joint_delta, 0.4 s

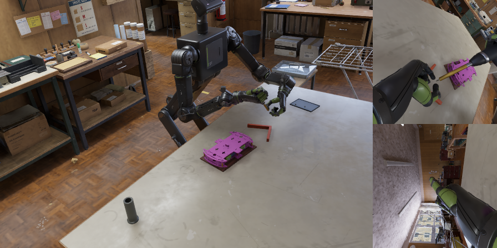R joints 4 10 -3 120 34 -17 107, 525 -166 1080, 50 64 59, 86 -43 -27, 0, tips 66 95 80, 21 43 75, 5 41 74, -11 39 73, -28 41 73. L joints 40 11 -36 76 77 -69 37, 488 -69 866, -54 -74 -39, -83 41 37, 5, tips 17 -33 107, 18 -61 108, 7 -43 73, -10 -40 66, -22 -40 57. Torso joints 392. Base. Camera 1198 -1470 1759, -59 62 -52, 76 64 -9

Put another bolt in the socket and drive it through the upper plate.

R503500504503500492502500t499501499i500500495m500501496r500501497l500500498 L512508510489513486490501t500500500i500500500m500499501r500500500l500500501 B500500500
